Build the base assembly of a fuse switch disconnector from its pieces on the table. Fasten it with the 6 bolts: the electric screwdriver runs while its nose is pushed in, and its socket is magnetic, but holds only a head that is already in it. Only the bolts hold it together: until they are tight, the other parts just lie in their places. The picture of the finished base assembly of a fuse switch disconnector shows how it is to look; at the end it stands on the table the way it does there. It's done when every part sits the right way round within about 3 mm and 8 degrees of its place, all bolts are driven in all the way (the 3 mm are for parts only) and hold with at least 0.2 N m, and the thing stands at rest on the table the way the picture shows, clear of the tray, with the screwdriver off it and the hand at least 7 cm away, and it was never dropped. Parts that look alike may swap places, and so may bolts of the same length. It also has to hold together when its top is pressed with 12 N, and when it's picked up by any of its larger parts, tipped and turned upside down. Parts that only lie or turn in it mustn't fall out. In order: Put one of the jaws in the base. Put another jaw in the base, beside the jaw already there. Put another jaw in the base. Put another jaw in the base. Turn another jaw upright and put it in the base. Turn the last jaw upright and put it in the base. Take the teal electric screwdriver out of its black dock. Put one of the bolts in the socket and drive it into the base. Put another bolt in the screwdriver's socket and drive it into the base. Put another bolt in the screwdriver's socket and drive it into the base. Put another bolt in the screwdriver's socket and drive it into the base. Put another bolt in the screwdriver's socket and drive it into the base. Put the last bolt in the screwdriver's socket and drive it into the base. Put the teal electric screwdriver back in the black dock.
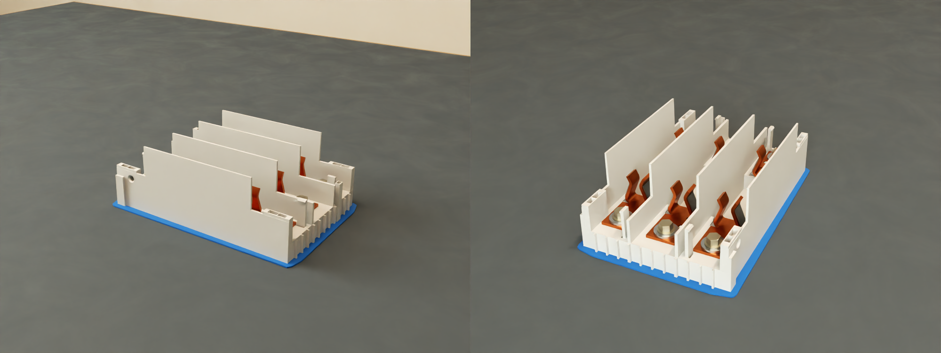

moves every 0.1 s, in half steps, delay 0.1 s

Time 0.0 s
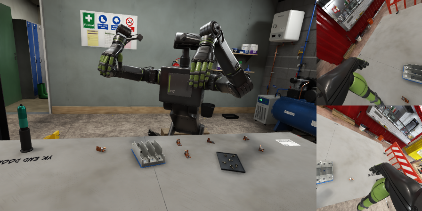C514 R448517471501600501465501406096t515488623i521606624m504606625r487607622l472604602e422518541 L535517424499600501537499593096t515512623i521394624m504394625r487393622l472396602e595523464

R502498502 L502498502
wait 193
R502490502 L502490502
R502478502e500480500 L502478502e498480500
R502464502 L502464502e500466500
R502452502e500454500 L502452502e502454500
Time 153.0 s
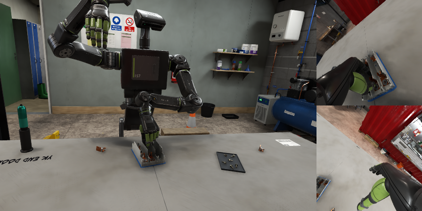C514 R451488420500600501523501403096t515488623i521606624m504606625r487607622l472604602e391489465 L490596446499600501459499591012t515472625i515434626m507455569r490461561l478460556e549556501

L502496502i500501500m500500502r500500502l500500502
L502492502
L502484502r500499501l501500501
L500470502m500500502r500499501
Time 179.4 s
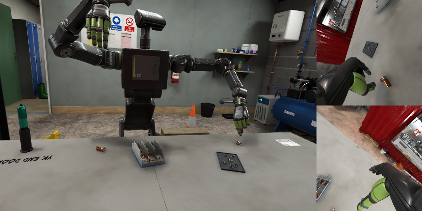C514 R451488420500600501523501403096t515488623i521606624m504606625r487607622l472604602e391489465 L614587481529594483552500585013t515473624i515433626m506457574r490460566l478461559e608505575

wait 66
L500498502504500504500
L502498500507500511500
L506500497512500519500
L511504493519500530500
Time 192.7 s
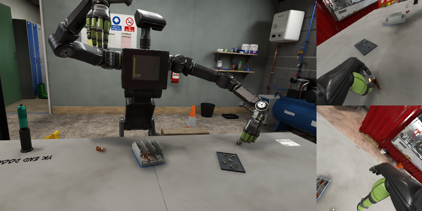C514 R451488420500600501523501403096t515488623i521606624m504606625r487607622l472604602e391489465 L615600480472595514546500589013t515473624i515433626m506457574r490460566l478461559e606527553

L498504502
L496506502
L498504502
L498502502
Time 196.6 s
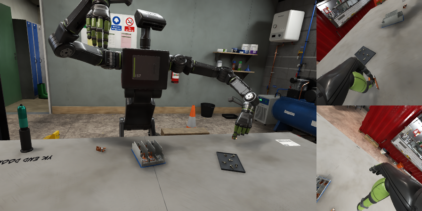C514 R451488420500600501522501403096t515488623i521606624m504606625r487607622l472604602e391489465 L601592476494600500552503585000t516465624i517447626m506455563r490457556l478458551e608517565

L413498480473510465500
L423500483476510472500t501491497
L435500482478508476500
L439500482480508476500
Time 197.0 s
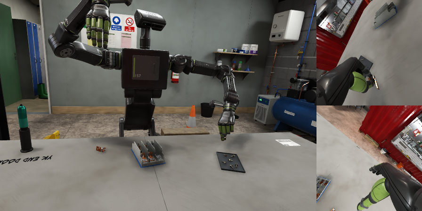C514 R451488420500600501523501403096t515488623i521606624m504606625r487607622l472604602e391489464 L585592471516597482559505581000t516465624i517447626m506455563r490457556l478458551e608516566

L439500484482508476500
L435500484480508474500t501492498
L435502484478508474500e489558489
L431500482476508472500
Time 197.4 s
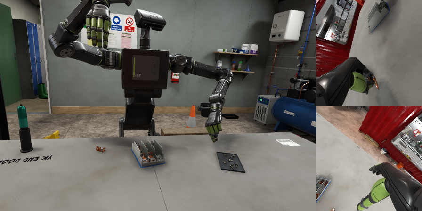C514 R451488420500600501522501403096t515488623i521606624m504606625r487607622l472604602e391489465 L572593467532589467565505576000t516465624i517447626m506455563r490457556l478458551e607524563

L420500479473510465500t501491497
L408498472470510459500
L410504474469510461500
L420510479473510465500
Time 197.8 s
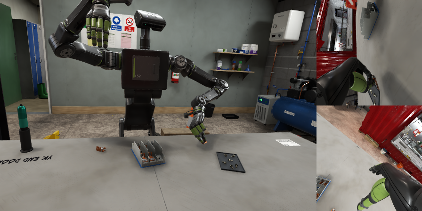C514 R451488420500600501523501403096t515488623i521606624m504606625r487607622l472604602e391490465 L556593461548572450570502571000t516465624i517447626m506455563r490457556l478458551e602539559

L447520485482506476500
L470528493489504487500
L488528499
L496524504
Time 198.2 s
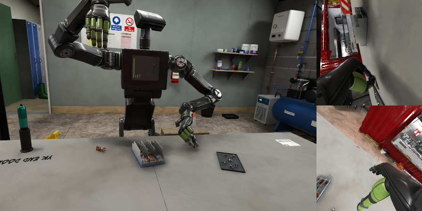C514 R451488420500600501523501403096t515488623i521606624m504606625r487607622l472604602e391490465 L547597458556558441573499568000t516465624i517447626m506455563r490457556l478458551e593555555

L498514504
L495508506t500492498
L493502505
L495498506
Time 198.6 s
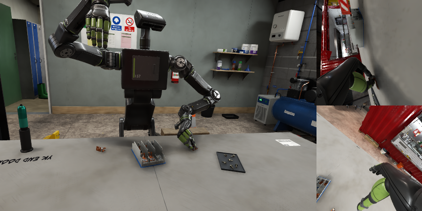C514 R451488420500600501523501403096t515488623i521606624m504606625r487607622l472604602e391490464 L546601459556558440574499568000t515465624i517447626m506455563r490457556l478458551e591557556

L498498504
Lt501491497
hold
hold
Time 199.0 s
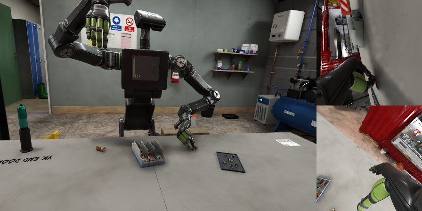C514 R451488420500600501523501403096t515488623i521606624m504606625r487607622l472604602e391490464 L545601459555558440574499568000t515464624i517447626m506455563r490457556l478458551e591557556

Lt501492498
hold
L500502502
L500504502
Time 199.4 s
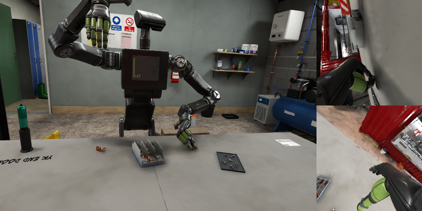C514 R451488420500600501523501403096t515488623i521606624m504606625r487607622l472604602e391490464 L545601459555558440574499568000t515465624i517447626m506455563r490457556l478458551e591557556

L500498502
Lt502492497
hold
hold
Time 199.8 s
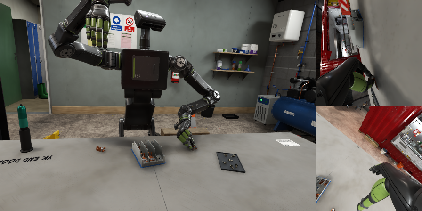C514 R451488420500600501523501403096t515488623i521606624m504606625r487607622l472604602e391490464 L545601459555558440574499568000t515464624i517447626m506455563r490457556l478458551e591557556

Lt502492498
hold
hold
hold
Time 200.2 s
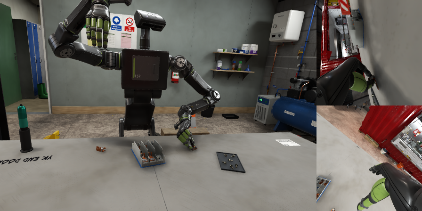C514 R451488420500600501523501403096t515488623i521606624m504606625r487607622l472604602e391490464 L545601459555558440574499568000t516464624i517447626m506455563r490457556l478458551e591557556

Lt501496499i501504499
Lt499500500i500501500
Lt500502500i500498500
Lt500504500i499496500
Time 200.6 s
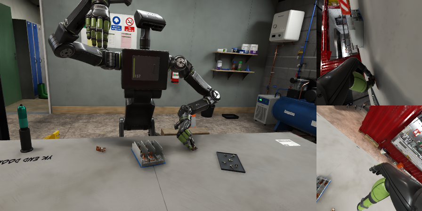C514 R451488420500600501523501403096t515488623i521606624m504606625r487607622l472604602e391490464 L545601459555558440574499568000t515466624i516446626m506455563r490457556l478458551e591557556

Lt500510500i499487499m500500502r500501502l500501501
Lt500510500i499487499m500503504r501504503l500500503
Lt500505500i499491500m500500505r500501505l500501503
Lt499499500i499497500m500502505r500501504l501502506
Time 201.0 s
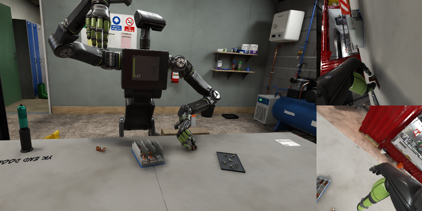C514 R451488420500600501523501403096t515488623i521606624m504606625r487607622l472604602e391490464 L545601459555558440574499568014t515475624i516434625m506457566r490460558l478459553e591557556

L500496502m500500507r500499505
L500492502t500498500i500501500r500501505l500500503
L500482502m500499504l500500502
L500470502r500500502
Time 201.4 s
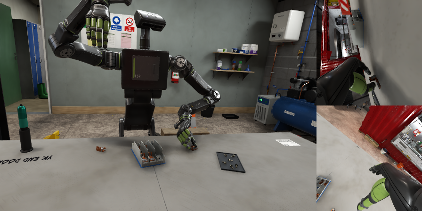C514 R451488420500600501523501403096t515488623i521606624m504606625r487607622l472604602e391490464 L545600459555558440574499568013t515473624i515433625m506457573r490460564l478460558e591557556

L500462500506500503500t500497499i500503499r500500501
L502460498511500509500t501490498i501509498m500500499r500500499l501500499
L504464498520500518500t501484496i502515496m500500497r500500497l501500497
L504472496530500527500t502481494i503518494
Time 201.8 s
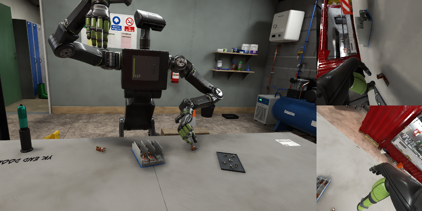C514 R451488420500600501523501403096t515488623i521606624m504606625r487607622l472604602e391490464 L546593459552564444574499568005t516467623i516439624m506457573r490460565l479461558e594553554

L505478494537500534500t499508502i499493502m500500502r500500502l500500502
L507486495541500538500m500500502r500500502l500500502
L509490495543500540500m500500502r500500502
L509490495545500540500m500500501r500500501l500500501
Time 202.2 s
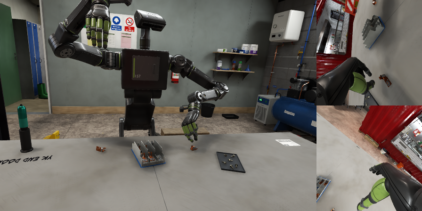C514 R451488420500600501523501403096t515488623i521606624m504606625r487607622l472604602e391490464 L547590458530590469574499567009t515470624i516436625m507457573r490460565l479461559e600541547

L507490495543500540500
L504492496539500536500
L502494496530500529500
L500496498520500520500
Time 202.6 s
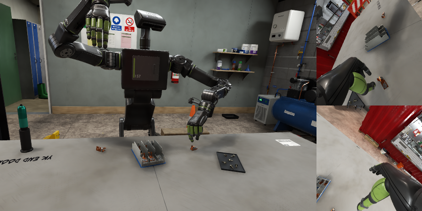C514 R451488420500600501523501403096t515488623i521606624m504606625r487607622l472604602e391490465 L548589457508599493574499567011t515472624i515435625m507457574r490460566l479461559e601537542

L498496500513500511500
hold
L500498502
hold
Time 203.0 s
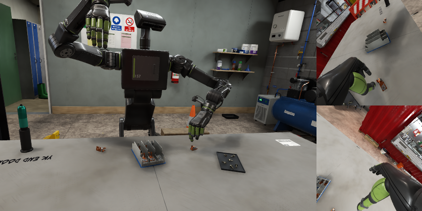C514 R451488420500600501523501403096t515488623i521606624m504606625r487607622l472604602e391490465 L547588457500600501574499567012t515472624i515435625m507457574r490460566l479461559e600537539

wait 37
L498502502500498500500
L498510504500496502500
L495522506500494502500
L497532506498490500500
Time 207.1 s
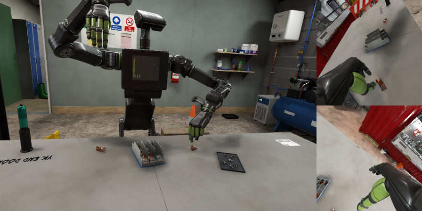C514 R451488420500600501523501403096t515488623i521606624m504606625r487607622l472604602e391490465 L547590458500600501573499568012t515472624i515435625m507457574r490460566l479461559e600537540

L497534506498492500500
L497530506500494500500
L498524504
L498514502
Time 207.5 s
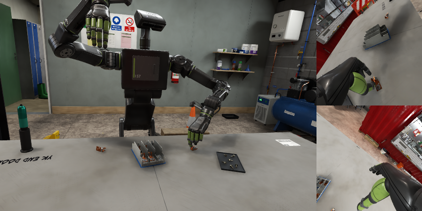C514 R451488420500600501523501403096t515488623i521606624m504606625r487607622l472604602e391490465 L547597458499600501569500572012t515472624i515435625m507457574r490460566l479461559e599540542

L498506502
hold
hold
Lt500494500i500505500
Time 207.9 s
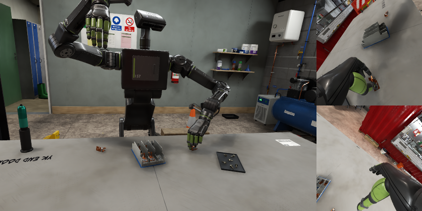C514 R451488420500600501523501403096t515488623i521606624m504606625r487607622l472604602e391490465 L547599459499600501569500572012t515472624i515435625m507457574r490460566l479461559e599541542

hold
Li500506500
Lt500495500i500506500
Lt500495500i501505500
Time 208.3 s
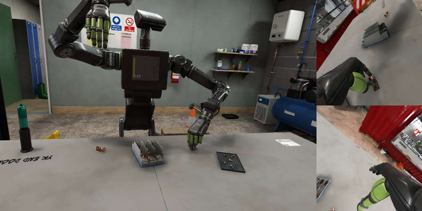C514 R451488420500600501523501403096t515488623i521606624m504606625r487607622l472604602e391490465 L546599459499600501569500572003t515466624i516440626m507457574r490460566l479461559e599541542

Lt500495500i501506500
Lt500499499i500503499
Lt501495498i501507498m500500499r500500499l500500499
Lt501493497i501507497m500500497r500500497l500500497
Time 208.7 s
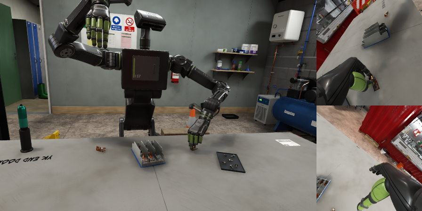C514 R451488420500600501523501403096t515488623i521606624m504606625r487607622l472604602e391490465 L546599459499600501569500572000t515465625i516444626m507457574r490460566l479461559e599541542

Lt501492498i501507498
Lm500500497r500500497
Lm500500497r500500497l501499498
Lm500500497l501499498
Lm500500497r500500497l500499498
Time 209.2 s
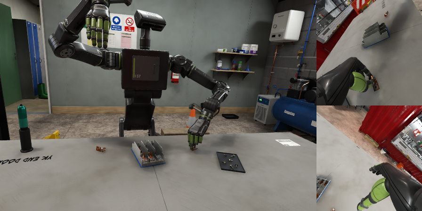C514 R451488420500600501523501403096t515488623i521606624m504606625r487607622l472604602e391490465 L547599459499600501569500572000t515464624i516444626m507456569r490460562l479460556e599541542

Lm500500497r500499498l500500498
Ll500499498
Lm500499498r500499499
L500494500r500499499
L500490502
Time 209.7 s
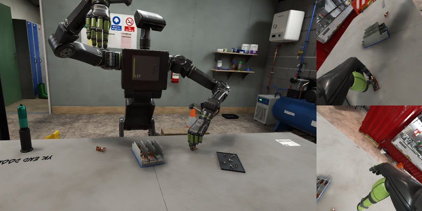C514 R451488420500600501523501403096t515488623i521606624m504606625r487607622l472604602e391490465 L547599459499600501569500572000t515464624i516444626m507456566r490459559l479459553e599541542

L500476502
L498460502
L494446501500496500500
L488440501500492500500
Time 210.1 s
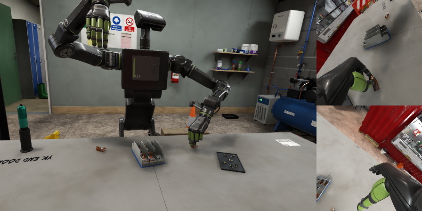C514 R451488420500600501523501403096t515488623i521606624m504606625r487607622l472604602e391490465 L546593459499600501569500573000t515464624i516444626m507455565r490458558l479459553e600538542

L468446499500482500500
L448458495500468500500
L431474490500456500500
L419486485500448498500
